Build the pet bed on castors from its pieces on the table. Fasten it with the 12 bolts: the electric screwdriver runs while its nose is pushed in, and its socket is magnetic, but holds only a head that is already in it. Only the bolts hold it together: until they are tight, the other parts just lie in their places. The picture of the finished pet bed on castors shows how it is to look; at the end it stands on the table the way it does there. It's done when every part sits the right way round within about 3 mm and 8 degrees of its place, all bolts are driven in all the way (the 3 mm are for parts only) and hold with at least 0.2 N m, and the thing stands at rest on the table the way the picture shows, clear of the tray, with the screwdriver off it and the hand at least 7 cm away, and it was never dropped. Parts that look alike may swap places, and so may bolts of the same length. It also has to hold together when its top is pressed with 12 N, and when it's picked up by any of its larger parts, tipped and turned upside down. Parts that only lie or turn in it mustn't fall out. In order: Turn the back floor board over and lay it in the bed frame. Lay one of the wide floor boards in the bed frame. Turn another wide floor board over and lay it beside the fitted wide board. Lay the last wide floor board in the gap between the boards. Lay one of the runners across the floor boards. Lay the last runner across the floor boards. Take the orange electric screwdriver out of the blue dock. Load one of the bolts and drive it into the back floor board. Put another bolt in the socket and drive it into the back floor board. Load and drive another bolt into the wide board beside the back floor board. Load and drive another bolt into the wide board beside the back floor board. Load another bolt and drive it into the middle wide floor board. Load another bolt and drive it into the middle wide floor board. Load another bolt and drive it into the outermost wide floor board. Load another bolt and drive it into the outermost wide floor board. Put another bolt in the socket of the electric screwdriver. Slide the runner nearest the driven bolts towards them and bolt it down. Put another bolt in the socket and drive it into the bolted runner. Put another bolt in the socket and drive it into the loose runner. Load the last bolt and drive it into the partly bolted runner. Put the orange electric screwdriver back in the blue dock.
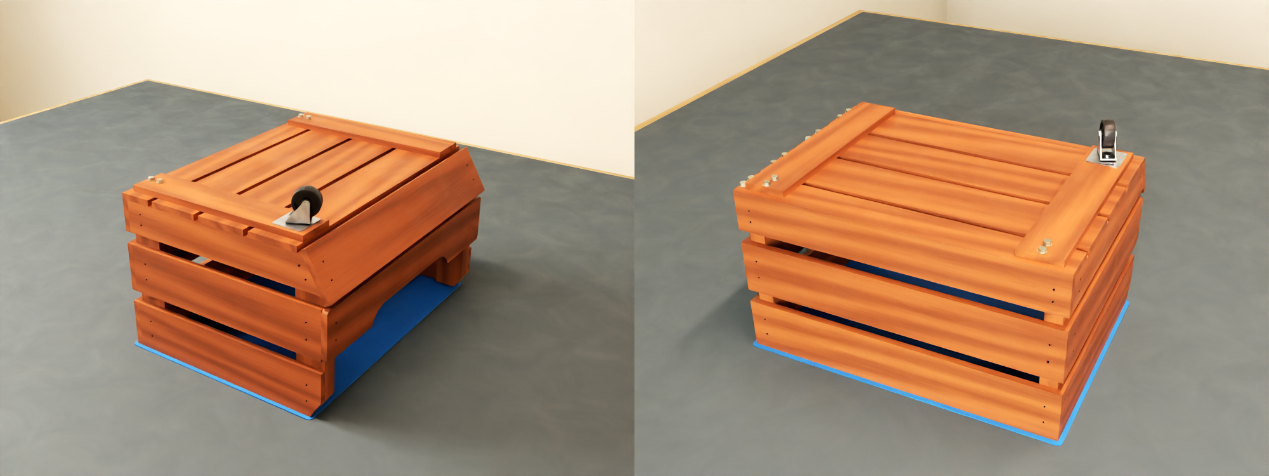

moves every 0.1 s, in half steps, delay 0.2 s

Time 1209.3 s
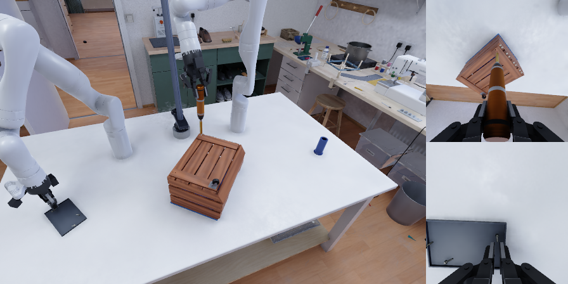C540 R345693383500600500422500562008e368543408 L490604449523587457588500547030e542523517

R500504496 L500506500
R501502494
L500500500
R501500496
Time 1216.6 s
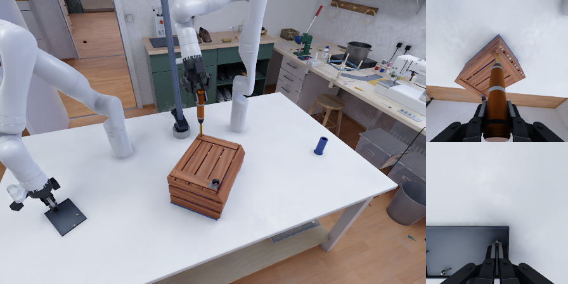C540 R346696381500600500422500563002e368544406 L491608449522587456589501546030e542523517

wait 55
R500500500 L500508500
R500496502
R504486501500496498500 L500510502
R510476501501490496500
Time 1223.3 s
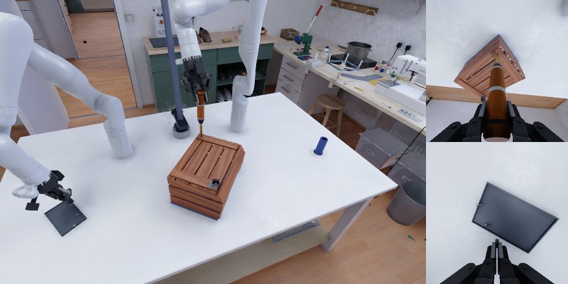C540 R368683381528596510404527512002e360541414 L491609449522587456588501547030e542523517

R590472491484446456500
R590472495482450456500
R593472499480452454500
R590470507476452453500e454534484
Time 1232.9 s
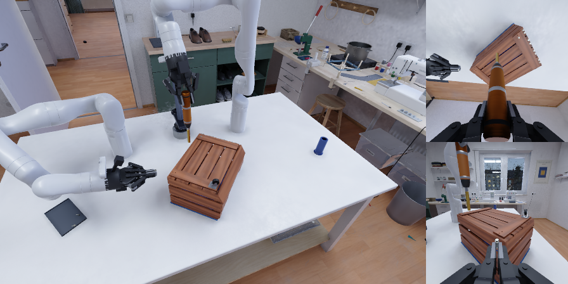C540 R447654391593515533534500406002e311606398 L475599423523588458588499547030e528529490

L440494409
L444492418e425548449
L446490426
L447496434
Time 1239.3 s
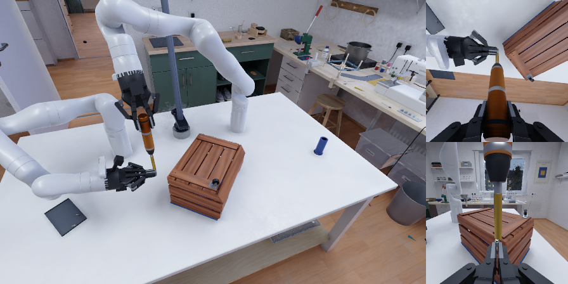C540 R447654391593515533534500406002e311606398 L449600390523588457589500547030e494555465

L502506502
L500506502
R500500500 L498506502
L498508502
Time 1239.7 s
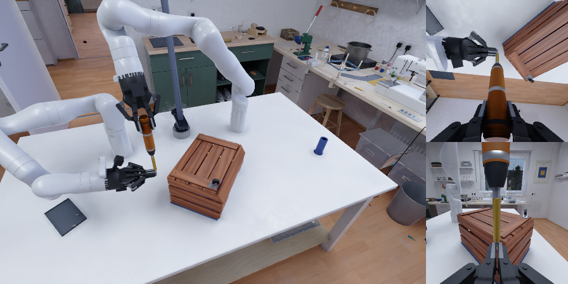C540 R447654391593515533534500406002e311606398 L450601391522587457589500547030e495553466

L498510502
L500512502
L502512500
L502512500
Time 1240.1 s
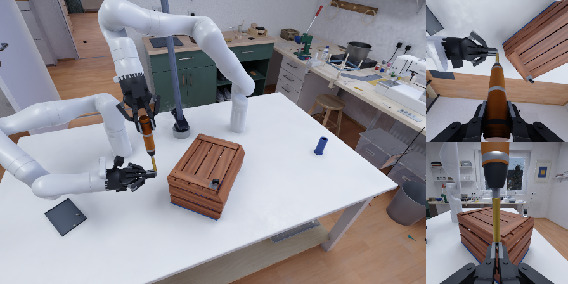C540 R447655391593515533534500406003e311606398 L450602391523587456588500547030e496553466

L500510502
hold
hold
L498504500
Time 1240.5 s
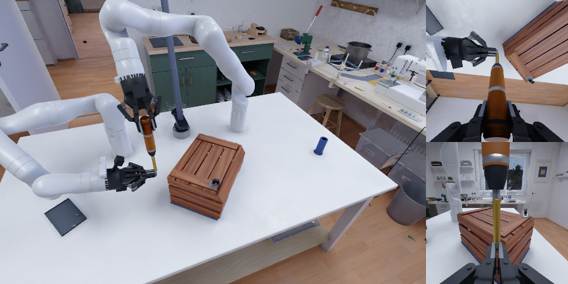C540 R447655391593516533534500406002e311606398 L450602391522587456588501547030e497552466

L500498498
hold
hold
hold
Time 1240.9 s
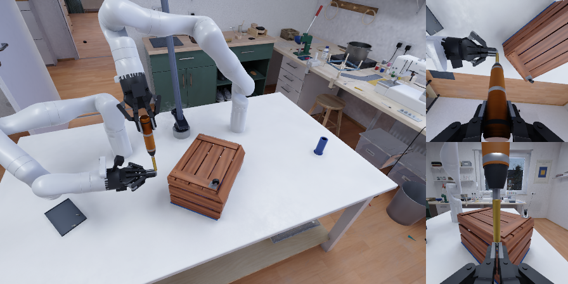C540 R447654391593515533534500406002e311606398 L450602391522587457588500547030e496553466

L500502500
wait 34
L500506500
L500510500
L498510502
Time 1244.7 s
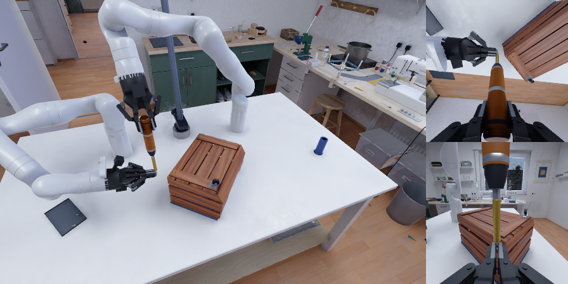C540 R447654391593515533534500406002e311606398 L450602391522587457589500547030e496553466

L499510504
L499510504
hold
L500500500
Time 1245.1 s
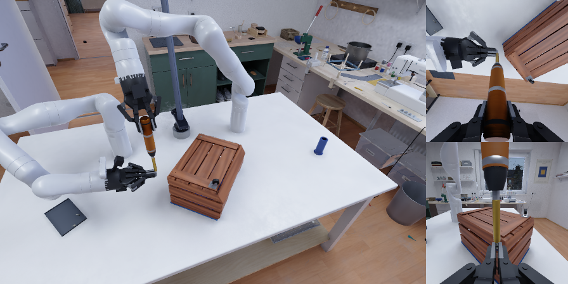C540 R447655391593516534534500406002e311606398 L450603392523587456588500547030e497552467

L498496500
L498494500
hold
hold
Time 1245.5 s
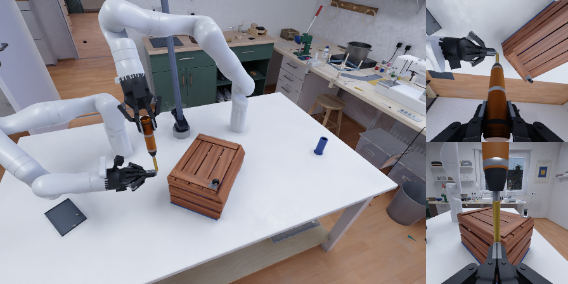C540 R447654391593515533534500406000e311606398 L450602392523587457588499547030e496553466

hold
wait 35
R500500500500500500514
R500500500500500500506
hold
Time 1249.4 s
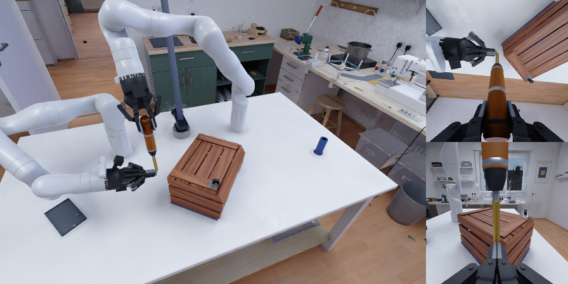C540 R447654391593515533534500406000e311606398 L450602392523587457589499547030e496553466

hold
hold
hold
hold
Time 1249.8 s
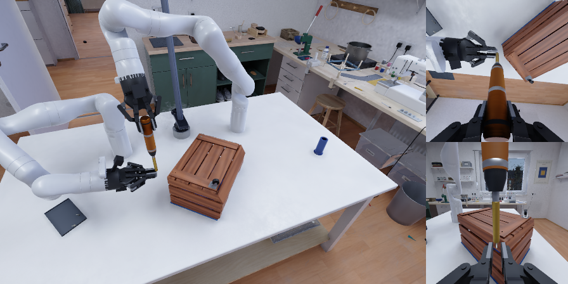C540 R447654391593515533534500406012e311606398 L450602392523587457589500546030e496552466

hold
hold
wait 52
R496500499
R485500496502500502500
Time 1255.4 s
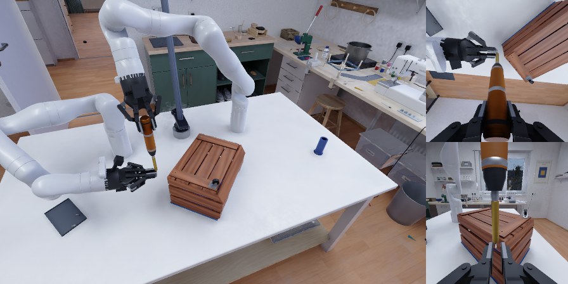C540 R447654391593515533534500406012e311606398 L450602392523588457589500547030e496552466

R470500490505502505500
R456504485514504518500 L502494504
R442516485531508536500 L510492515
R438522486542514547500 L518488530
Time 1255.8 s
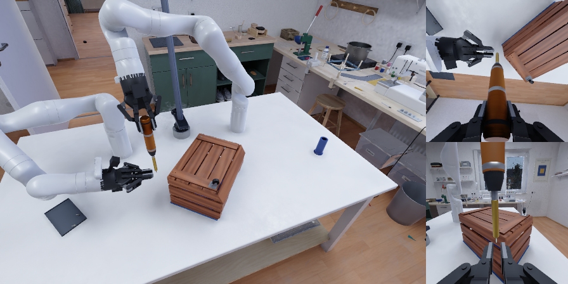C540 R441655389593519533532507406012e310600401 L450602392523588457589500547030e496552466

R444526487543520551500e557368523 L528490545
R450528488543522553488e584362514 L535492554
R452526490541524551500e592378513 L537494558
R450526484536528548500 L536494560
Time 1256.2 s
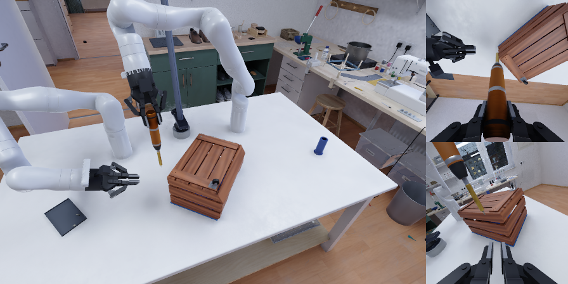C540 R429660387586541530510545411012e321573406 L456601400522587456589500546030e506543472

R450526486534528546500 L534496560
R450526486532530544500 L533496558
R452524486529534543500 L537496554
R452526486527536543500 L537496552
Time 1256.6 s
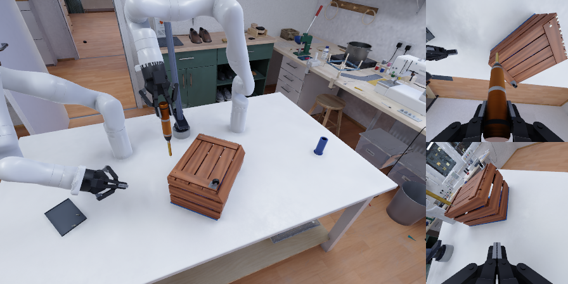C540 R418666384575561526473564428000e336557409 L463600413522587457589500546030e516535481

R454526490526536543500e578450509 L534496550
R452524490523538541500 L535496554
R450524488521540540500e572460511 L535494556
R448526488519542540500e579464506 L533494556
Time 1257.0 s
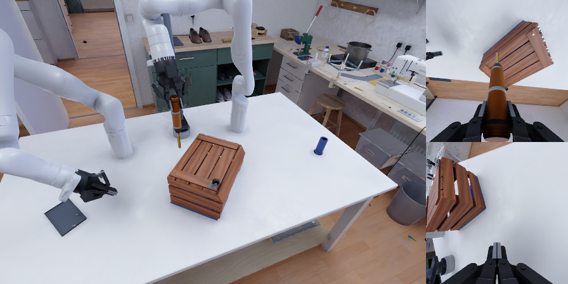C540 R407671381560577521437562454000e350547411 L471600424522587457589500546030e525529491

R451526492515544538500e580468508 L533494554
R451526496513546539500e583472506 L533494554
R451526496513548539500e591478501 L535494554
R453524496511550537500e587484501 L532496550
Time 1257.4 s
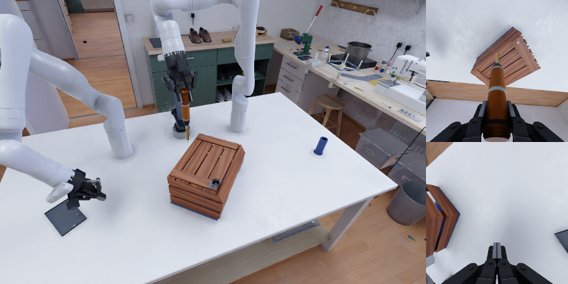C540 R396677380543589515412545487000e366540412 L479599436522587457589500546030e533525502

R451522496506550535500e587488501 L530500547
R452522500504550534500e593494499 L530502545
R452524500502550534500e586500497 L525506535
R450526500498552534500e574504497 L515508524
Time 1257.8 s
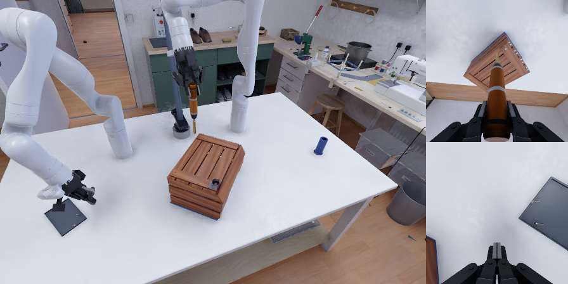C540 R385681379524597508406522525000e384538412 L485599446522587457589500546030e539523512

R452528500496552533500 L510512517
R460532503497542527500 L505508511
R472534505498530518500 L503506506
R485526506497516510500
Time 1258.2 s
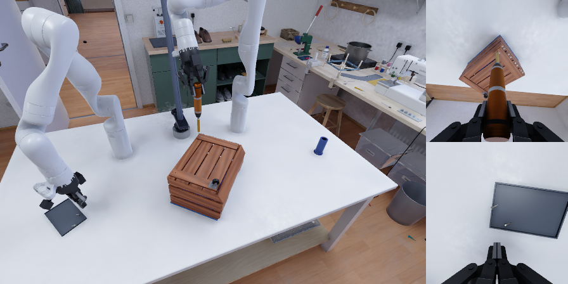C540 R376686379506600501416505555000e395539411 L488601450522587457589500546030e541523516

R494514503
R500506500500500502500
hold
R500500500
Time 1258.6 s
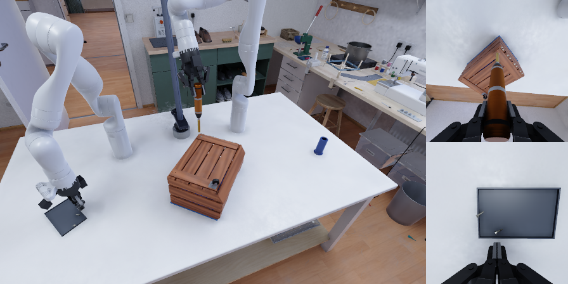C540 R373691379500600500423500563000e398541407 L488602450522588457589500547030e541523516

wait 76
R500502500
R500506498
R500510498
R500514498
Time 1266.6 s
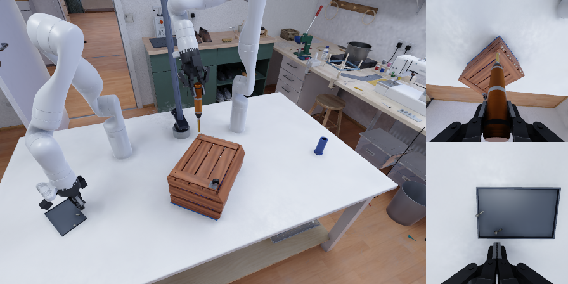C540 R373691379500600500422500563000e399541407 L488602450522588457589500546030e541523516

R500514500
R500512502
R500506500
hold
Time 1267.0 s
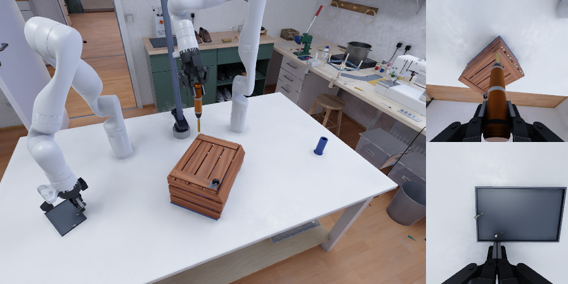C540 R373694379500600500422500563000e398543405 L488602450522588457589500546030e541523516

hold
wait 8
R500500498
R498500496
R495500495
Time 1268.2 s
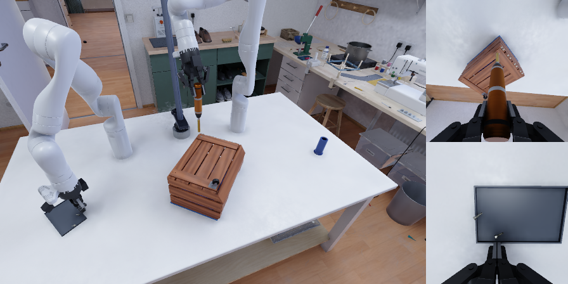C540 R373694379500600500422500563000e397543404 L488602450522588457589500547030e541523516

R495500495
R495500493
R493500491
R493500491
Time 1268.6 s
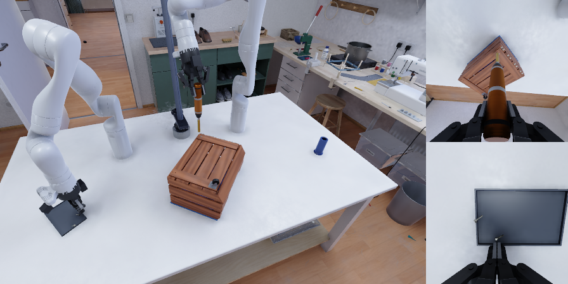C540 R373694378500600500422500563000e397544404 L488602450522588457589500546030e541523516

R493502493
R495502495
R495502493
R495502493
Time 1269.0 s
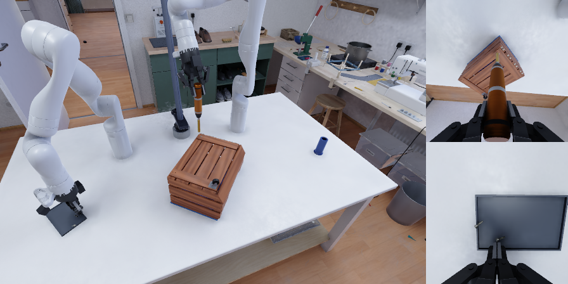C540 R371694376500600500422500563000e397545403 L488602450522588457589500546030e541523516

R493502493
R495500495
R498496498500500500514
R500488502500500500509
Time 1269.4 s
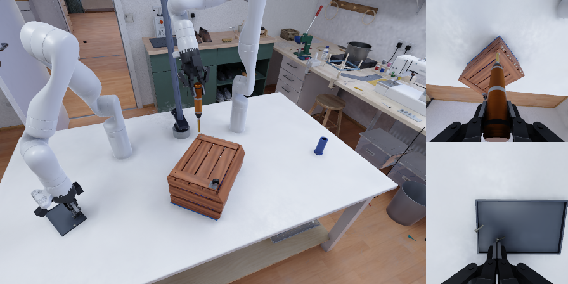C540 R370694375500600500422500563000e396545402 L488602450522588457589500547030e541523516

R504480503
R504480503
R502482502
R500488500
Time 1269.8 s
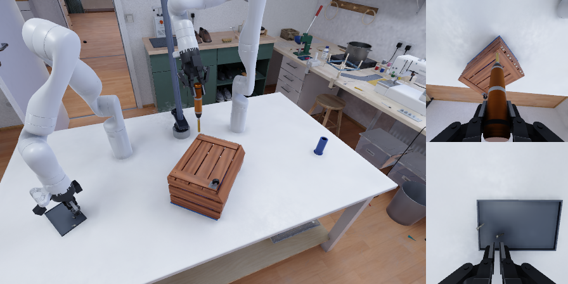C540 R371691375500600500422500563008e397543405 L488602450523588457589500547030e541523516

hold
hold
hold
hold
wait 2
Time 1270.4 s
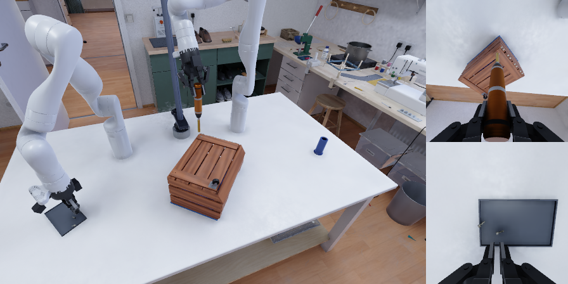C540 R371689375500600500422500563008e398542406 L488602450522588457589500547030e541523516

hold
hold
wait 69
R500500500500496500500
R500498500500490500500
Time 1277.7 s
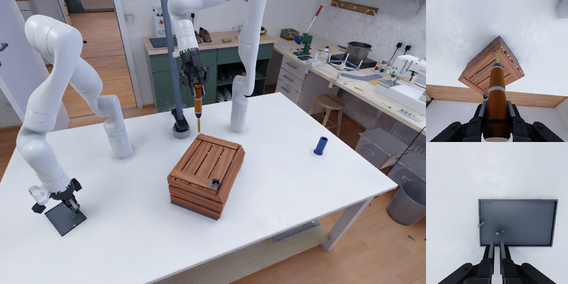C540 R371689375500600500422500563008e398542406 L488602450522588457589500547030e541523516

R498498498500472500500
R494500497500448500500e463492507
R492502497500434500500
R492500497500430500500e445490511
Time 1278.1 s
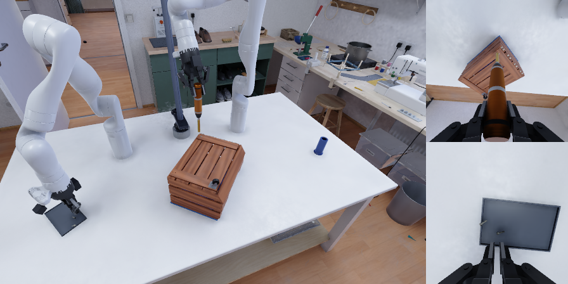C540 R370689375500600500411500545008e394541407 L488602450522588457589500546030e541523516

R494498497500430500500
R491500495498430498500 L500498500
R492502497500430498500
R492502499500428500500
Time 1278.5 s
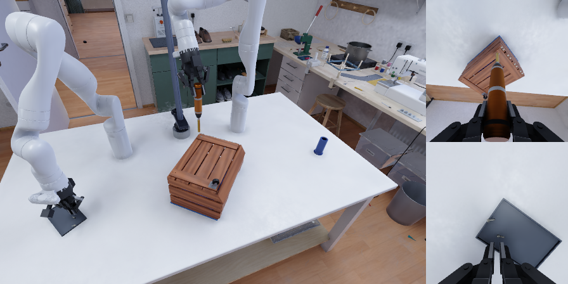C540 R369689374500600500400500500008e386540408 L488602450522588457589500546030e542523516

R494502497500428500500
R492502497500430500500 L500498500
R492502497500428500500
R492502499500428500500
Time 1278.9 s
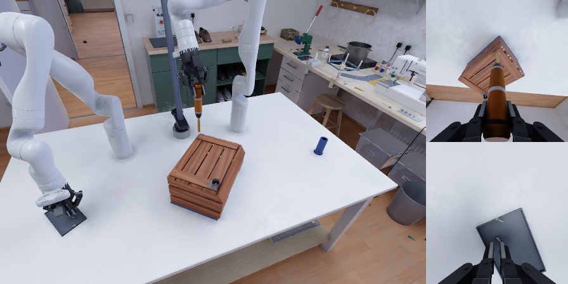C540 R367690373500600500418500443008e377540409 L488602450522588457589500546030e541523516

R492502497500428500500
R494500497500438500500
R498500498500460498500
R500500498500480498500
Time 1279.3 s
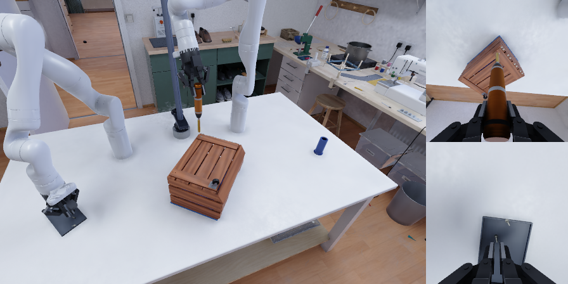C540 R365690373499600500453499412008e371541410 L488602450522588457589500546030e542523516

R500500500
hold
hold
hold
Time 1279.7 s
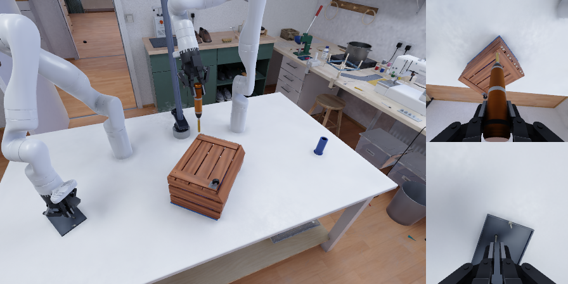C540 R365690373500600500465500406008e368541411 L488602450522588457589500547030e541523516

hold
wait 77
R500502500
R498506500500506500500 L500502500
R496512502500512500500 L500506500
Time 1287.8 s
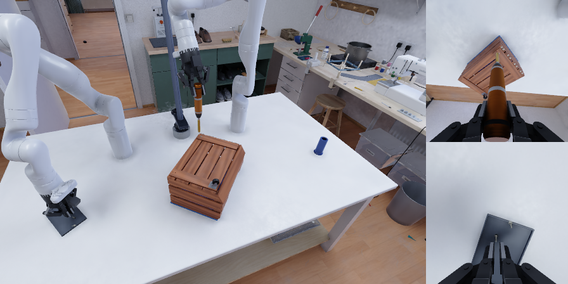C540 R365690373500600500465500406008e368541411 L488602450522588457589500547030e541523516

R497518504500514500500 L500508500
R497520504500512500500 L500508500
R499516504500508500500 L500508500
R500510502 L500506500
